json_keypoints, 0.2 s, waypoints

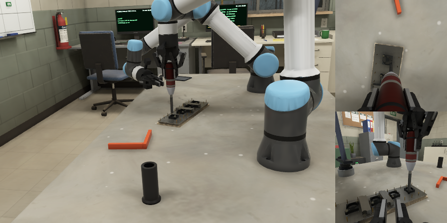R 547 -106 115, -70 70 -11, 71 71 0, 12. L 454 83 204, 0 -1 -100, 98 -17 0, 36. Camera 209 1367 463, 19 -93 -31, -98 -18 -5
{"right": {"points": [630.8, -190.7, 127.7, 535.2, -117.5, 115.0, 557.8, -94.9, 114.9]}, "left": {"points": [454.2, 84.4, 324.3, 481.5, 78.6, 204.3, 426.3, 88.4, 204.4]}}

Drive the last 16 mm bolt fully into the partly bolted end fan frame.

{"right": {"points": [628.2, -187.0, 128.5, 532.6, -113.8, 116.0, 555.2, -91.2, 115.9]}, "left": {"points": [453.0, 83.7, 320.4, 475.9, 79.4, 200.4, 429.9, 87.3, 200.4]}}
